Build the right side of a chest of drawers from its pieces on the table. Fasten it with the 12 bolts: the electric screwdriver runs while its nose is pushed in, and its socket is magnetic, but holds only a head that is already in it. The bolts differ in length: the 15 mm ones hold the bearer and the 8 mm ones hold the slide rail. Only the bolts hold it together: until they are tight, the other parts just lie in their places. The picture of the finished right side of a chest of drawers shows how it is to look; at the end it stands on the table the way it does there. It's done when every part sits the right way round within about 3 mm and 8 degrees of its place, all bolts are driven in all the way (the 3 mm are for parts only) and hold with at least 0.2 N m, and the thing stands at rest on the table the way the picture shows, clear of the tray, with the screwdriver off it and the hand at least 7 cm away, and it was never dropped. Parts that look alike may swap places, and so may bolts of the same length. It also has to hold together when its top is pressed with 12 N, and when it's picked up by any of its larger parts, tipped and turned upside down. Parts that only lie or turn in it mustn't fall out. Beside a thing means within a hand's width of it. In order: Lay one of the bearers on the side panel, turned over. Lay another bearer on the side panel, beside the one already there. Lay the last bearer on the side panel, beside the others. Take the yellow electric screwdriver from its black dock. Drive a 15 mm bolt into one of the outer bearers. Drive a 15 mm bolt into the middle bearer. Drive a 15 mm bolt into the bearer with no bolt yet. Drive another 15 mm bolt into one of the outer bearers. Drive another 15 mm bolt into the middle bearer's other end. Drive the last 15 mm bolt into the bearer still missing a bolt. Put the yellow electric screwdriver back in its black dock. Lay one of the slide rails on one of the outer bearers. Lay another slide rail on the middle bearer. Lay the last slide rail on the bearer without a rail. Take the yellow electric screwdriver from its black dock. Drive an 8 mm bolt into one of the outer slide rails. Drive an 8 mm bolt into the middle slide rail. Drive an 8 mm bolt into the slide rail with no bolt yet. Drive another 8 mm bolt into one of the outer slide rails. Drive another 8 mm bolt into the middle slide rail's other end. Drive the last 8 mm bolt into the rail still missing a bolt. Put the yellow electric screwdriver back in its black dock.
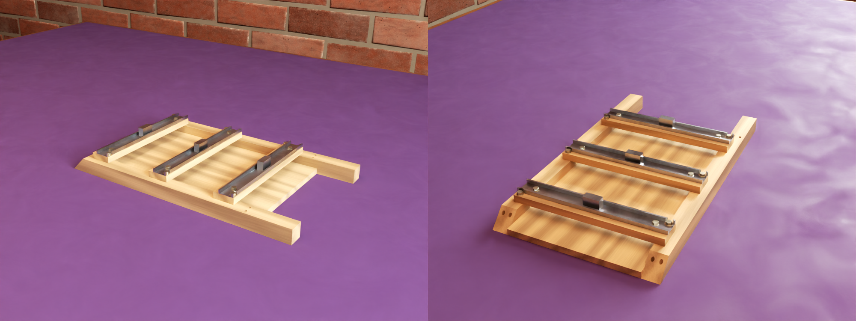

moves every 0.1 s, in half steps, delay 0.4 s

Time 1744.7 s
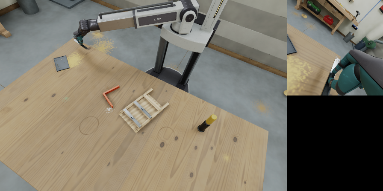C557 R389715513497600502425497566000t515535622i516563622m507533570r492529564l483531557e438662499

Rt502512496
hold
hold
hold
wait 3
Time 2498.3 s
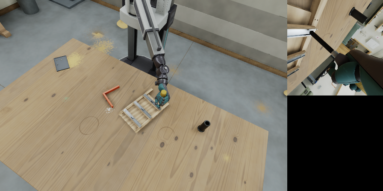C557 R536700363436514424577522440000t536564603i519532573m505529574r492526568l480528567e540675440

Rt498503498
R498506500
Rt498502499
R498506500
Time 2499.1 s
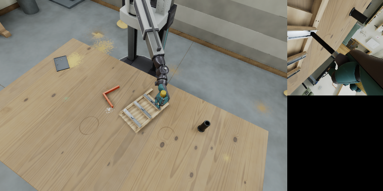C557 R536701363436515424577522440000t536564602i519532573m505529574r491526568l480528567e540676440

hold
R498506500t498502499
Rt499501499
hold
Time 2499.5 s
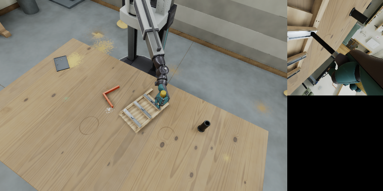C557 R536701363437515424577522440000t535564602i519532574m505529574r492526568l480528567e540676440

R498506498
Rt499502499
R498506500
hold
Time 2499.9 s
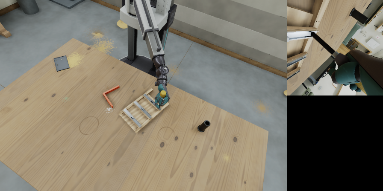C557 R536701363437515424577522440000t535564602i519532574m505529574r492526568l480528567e540676440

R498506500t498503499
hold
hold
Rt498502499
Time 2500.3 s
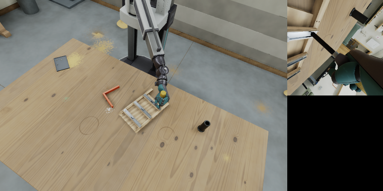C557 R536701363437515424577522440000t536564602i519532573m505529574r492526568l480528567e540676439

hold
Rt499501499
hold
Ri501498493r500500493
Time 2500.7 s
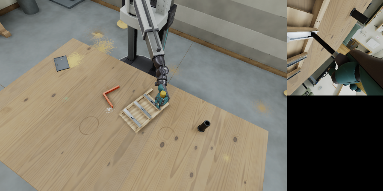C557 R536701363437515424577522440000t536564602i519532573m505529574r492526568l480528567e540676439

hold
Rt498502499l502500484
Rt498503499
Rt497503499
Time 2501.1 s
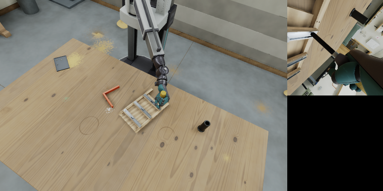C557 R536701363437515424577522440000t536564602i519531574m505529574r492526569l480528567e539676439

Ri501499493
Rt497504499
R496506500
hold
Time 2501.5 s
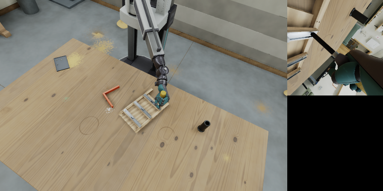C557 R536701363437515424577522440000t536564602i519531574m505529574r492526568l479528567e540676439

R498506500t498503498
Rt499502499l503501484
Rt499501499
hold
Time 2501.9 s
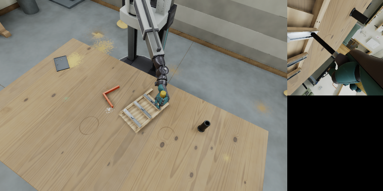C557 R536702363437515424577522440000t535564603i519531574m505529574r492526568l479528567e539677439

R498508498
Rt499502499
R498506500t498503498
hold
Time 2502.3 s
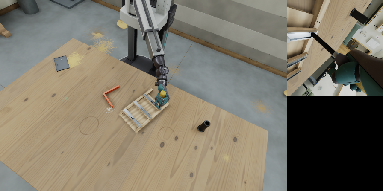C557 R536702363437515424577522440000t536563603i519531574m505529574r492526568l479528567e540677439

Rt498504498
Rl503501483
Rt498504498
Rt497504498i501500492
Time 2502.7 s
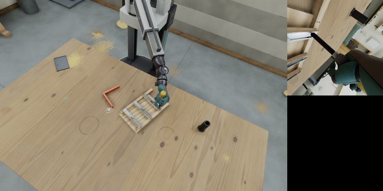C557 R536702363437516424577522440000t536564602i519531574m505529574r491526568l479528567e540676439

Rt498502499
hold
hold
hold
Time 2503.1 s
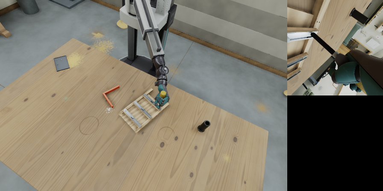C557 R536702363437515424577522440000t535564602i519531574m505529574r491526568l479528567e540677439

hold
Rt498503499
Rr501500494
Rt498503498
